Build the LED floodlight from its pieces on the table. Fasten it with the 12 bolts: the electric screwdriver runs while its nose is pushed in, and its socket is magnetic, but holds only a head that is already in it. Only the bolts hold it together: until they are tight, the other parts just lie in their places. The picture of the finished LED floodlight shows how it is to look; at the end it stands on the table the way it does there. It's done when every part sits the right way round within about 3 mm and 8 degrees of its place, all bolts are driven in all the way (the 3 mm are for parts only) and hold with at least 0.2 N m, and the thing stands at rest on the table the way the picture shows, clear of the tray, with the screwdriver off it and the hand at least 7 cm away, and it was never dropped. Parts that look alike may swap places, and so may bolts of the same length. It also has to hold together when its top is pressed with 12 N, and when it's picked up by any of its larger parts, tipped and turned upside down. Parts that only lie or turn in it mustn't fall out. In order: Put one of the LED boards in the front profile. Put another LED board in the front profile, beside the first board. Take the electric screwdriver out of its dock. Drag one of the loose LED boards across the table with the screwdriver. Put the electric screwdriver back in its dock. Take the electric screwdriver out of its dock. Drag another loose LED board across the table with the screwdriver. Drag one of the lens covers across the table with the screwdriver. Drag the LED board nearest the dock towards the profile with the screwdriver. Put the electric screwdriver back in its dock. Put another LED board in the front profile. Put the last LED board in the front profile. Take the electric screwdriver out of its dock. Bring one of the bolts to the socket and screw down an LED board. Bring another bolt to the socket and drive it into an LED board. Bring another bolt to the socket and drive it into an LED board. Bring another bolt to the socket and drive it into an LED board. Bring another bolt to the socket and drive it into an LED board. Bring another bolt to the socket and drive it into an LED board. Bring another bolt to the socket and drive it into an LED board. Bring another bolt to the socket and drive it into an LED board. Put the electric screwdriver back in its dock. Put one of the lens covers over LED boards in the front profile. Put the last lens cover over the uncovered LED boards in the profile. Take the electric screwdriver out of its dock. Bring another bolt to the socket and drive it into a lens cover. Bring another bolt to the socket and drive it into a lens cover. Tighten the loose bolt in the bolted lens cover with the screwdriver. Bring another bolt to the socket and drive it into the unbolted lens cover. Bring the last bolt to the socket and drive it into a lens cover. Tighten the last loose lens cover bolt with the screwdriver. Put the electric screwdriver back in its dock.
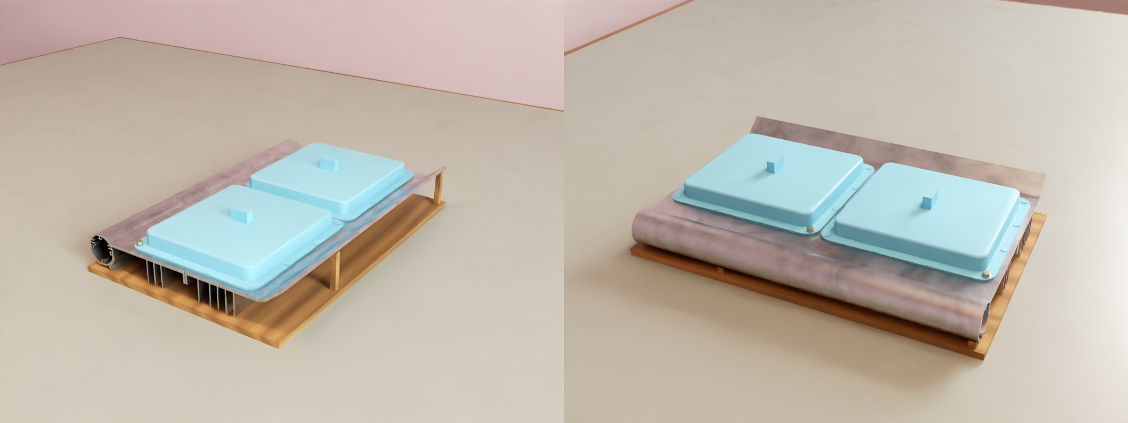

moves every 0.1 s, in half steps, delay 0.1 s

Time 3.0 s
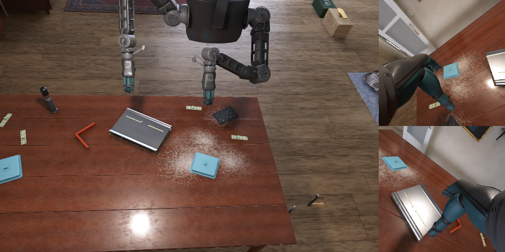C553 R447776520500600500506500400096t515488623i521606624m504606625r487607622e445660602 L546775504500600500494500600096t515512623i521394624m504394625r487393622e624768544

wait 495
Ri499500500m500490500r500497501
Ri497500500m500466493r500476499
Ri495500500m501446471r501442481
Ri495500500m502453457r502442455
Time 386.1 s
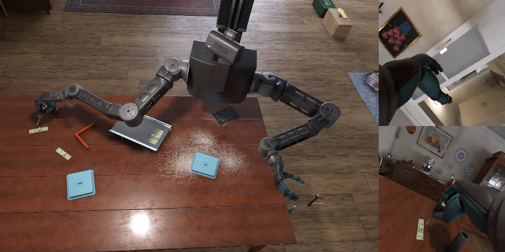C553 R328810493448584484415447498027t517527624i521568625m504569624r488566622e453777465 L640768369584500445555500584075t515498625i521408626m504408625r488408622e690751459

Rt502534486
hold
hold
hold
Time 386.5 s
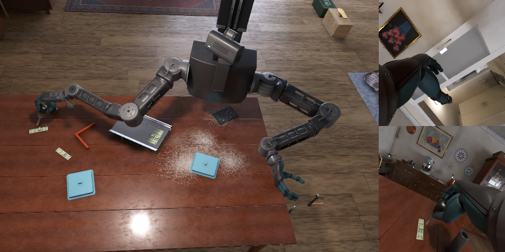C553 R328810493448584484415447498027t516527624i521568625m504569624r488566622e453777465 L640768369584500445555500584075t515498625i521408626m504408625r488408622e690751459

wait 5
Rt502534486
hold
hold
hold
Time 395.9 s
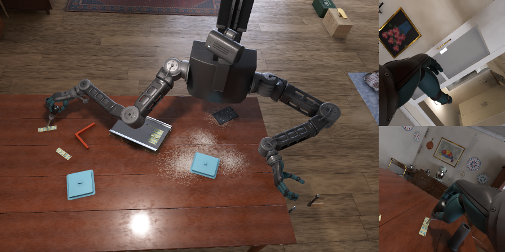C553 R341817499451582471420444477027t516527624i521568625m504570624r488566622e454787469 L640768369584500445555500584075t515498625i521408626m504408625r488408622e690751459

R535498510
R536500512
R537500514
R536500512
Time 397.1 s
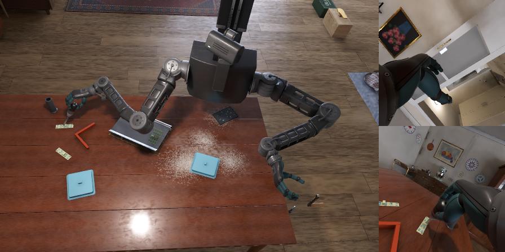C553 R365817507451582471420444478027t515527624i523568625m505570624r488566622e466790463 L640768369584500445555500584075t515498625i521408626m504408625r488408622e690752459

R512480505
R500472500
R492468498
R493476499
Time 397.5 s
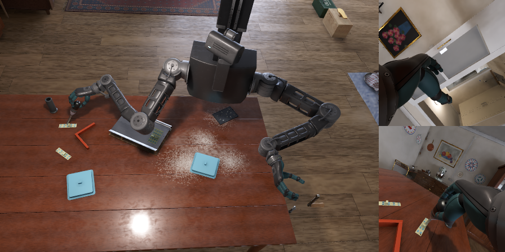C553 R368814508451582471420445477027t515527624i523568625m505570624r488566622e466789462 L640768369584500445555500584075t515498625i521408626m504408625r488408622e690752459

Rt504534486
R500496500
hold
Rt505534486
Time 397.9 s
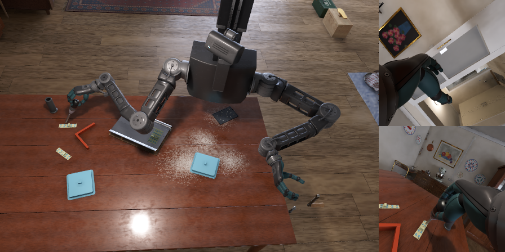C553 R367811507451582471420445477027t516527624i523568625m505570624r488566622e465789462 L640768369584500445555500584075t515498625i521408626m504408625r488408622e690752459

hold
hold
hold
hold
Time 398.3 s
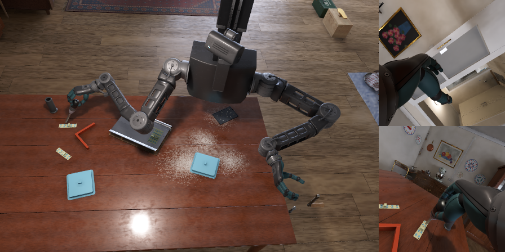C553 R367811507451582471420445477027t517527624i523568625m505570624r488566622e465789462 L640768369584500445555500584075t515498625i521408626m504408625r488408622e690752459

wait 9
Ri497477491
hold
hold
Ri499477492
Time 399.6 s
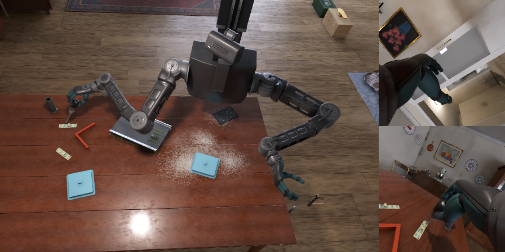C553 R367811507451582471420445477027t517527624i520568625m504569624r488566622e465789462 L640768369584500445555500584075t515498625i521408626m504408625r488408622e690752459

Rt503534486
Rt502534486
hold
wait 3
Rt501534486
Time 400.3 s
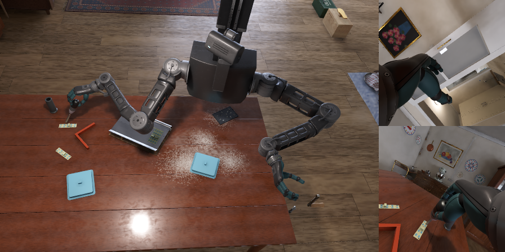C553 R367811507451582471420445477027t517527624i520568625m504569624r488566622e465789462 L640768369584500445555500584075t515498625i521408626m504408625r488408622e690752459

hold
hold
hold
hold
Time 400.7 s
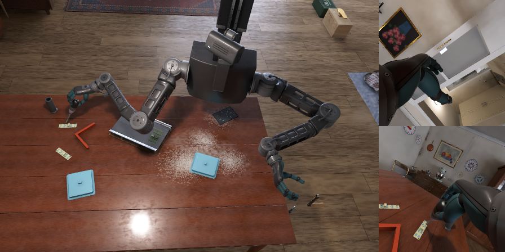C553 R367811507451582471420445477027t516527624i520568625m504569624r488566622e465789462 L640768369584500445555500584075t515498625i521408626m504408625r488408622e690752459

hold
hold
hold
hold
Rt502534486
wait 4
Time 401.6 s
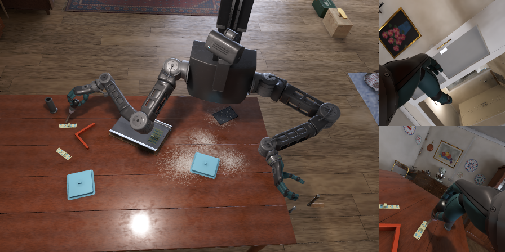C553 R367811507451582471420445477027t515527624i520568625m504570624r488566622e465789462 L640768369584500445555500584075t515498625i521408626m504408625r488408622e690752459

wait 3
R498494501
R500478500
R500456500e494480494
R499432498
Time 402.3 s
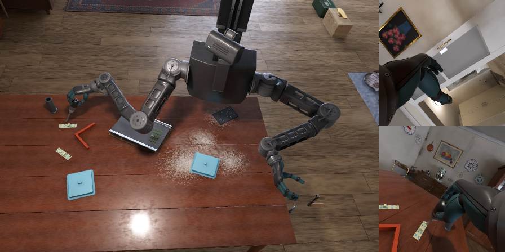C553 R367808507451582471420445477027t515527624i520568625m504570624r488566622e465787462 L640768369584500445555500584075t515498625i521408626m504408625r488408622e690751459

R497416499
R496412500e480472497
R488416507499502498500
R468432517500508491500
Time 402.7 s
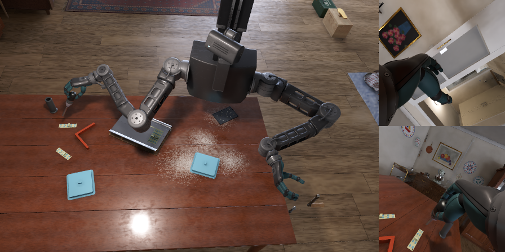C553 R366791507451582471420445478027t515527624i520568625m504570624r488566622e460781461 L640768369584500445555500584075t515498625i521408626m504408625r488408622e690751459

R446448527501514481500
R429464536502518474500
R420474541504520473500
R418480542505520472500
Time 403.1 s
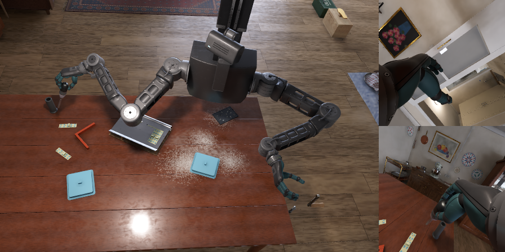C553 R355782514462590477410459486027t515527624i520568625m504570624r488566622e447775469 L640768369584500445555500584075t515498625i521408626m504408625r488408622e690751459

R418482542504520473500
R418484542504520473500
R418486542504518473500
R416488543503518476500
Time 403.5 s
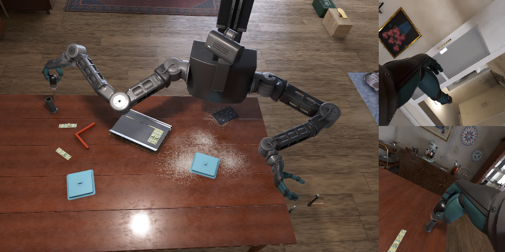C553 R340779522478596483403477497027t515527624i520568625m504570624r488566622e437770479 L640768369584500445555500584075t515498625i521408626m504408625r488408622e690751459

R421492543504518478500
R437496534503514480500
R455498527502510487500
R477500512
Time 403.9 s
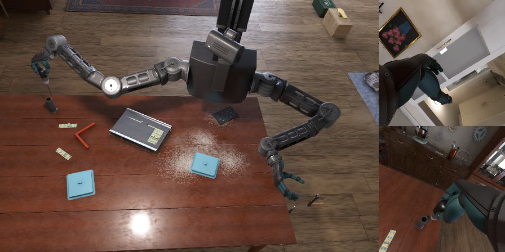C553 R323777532495599488401497510027t514527624i520568625m504570624r488566622e424760501 L639768369584500445555500584075t515498625i521408626m504408625r488408622e690751459

R492500502
R499500498498500501500
hold
hold
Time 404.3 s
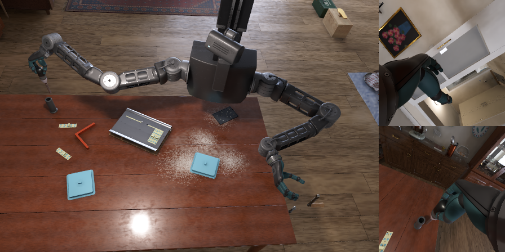C553 R322778533496599488401498511027t514527624i520568625m504570624r488566622e424760502 L640768369584500445555500584075t515498625i521408626m504408625r488408622e690751459

hold
hold
hold
hold
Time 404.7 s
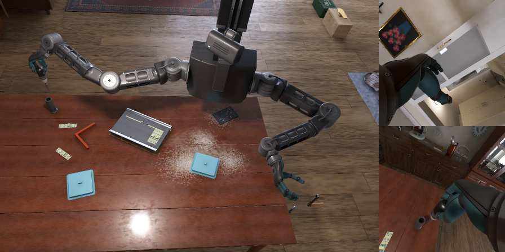C553 R322778533496599487401497511027t514527624i520568625m504570624r488566622e424760502 L640768369584500445555500584075t515498625i521408626m504408625r488408622e690751459

hold
hold
hold
Rt504533486
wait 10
Rt505533486m500489496
hold
hold
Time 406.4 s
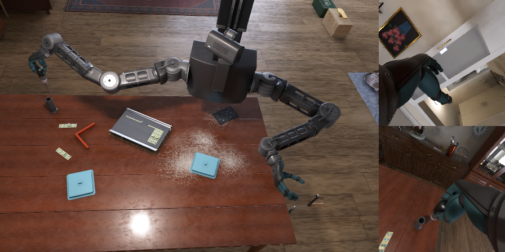C553 R322778533496599487401497511027t515527624i520568625m503570624r488566622e424760502 L640768369584500445555500584075t515498625i521408626m504408625r488408622e690751459

Ri501477492
Rt503533486
hold
hold
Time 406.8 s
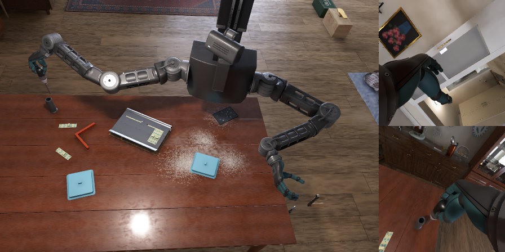C553 R322778533496599487401497511027t515527624i522568625m503570624r488566622e424760502 L640768369584500445555500584075t515498625i521408626m504408625r488408622e690751459

hold
hold
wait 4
R494504494m501489496
R490514485
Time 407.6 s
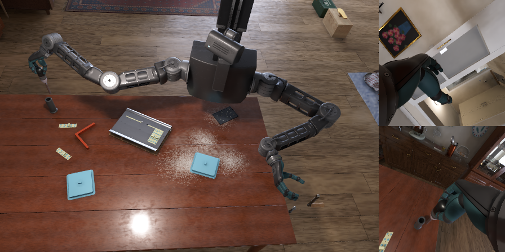C553 R321778533496599487401497511027t515527624i522568625m504570624r488566622e424760502 L640768369584500445555500584075t515498625i521408626m504408625r488408622e690751459

R484524479501500497500t505533487
R480530476
R482530480t505533486
R489524488
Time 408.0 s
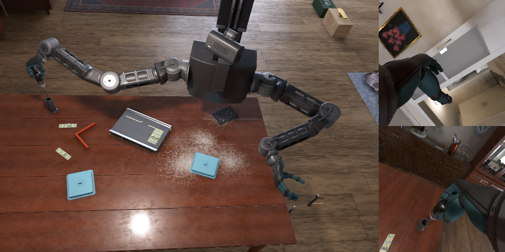C553 R318784528497599488401499511027t516527624i522568625m504570624r488566622e424761502 L640768369584500445555500584075t515498625i521408626m504408625r488408622e690751459

R494522494
R497522499
R500528500
R501534502
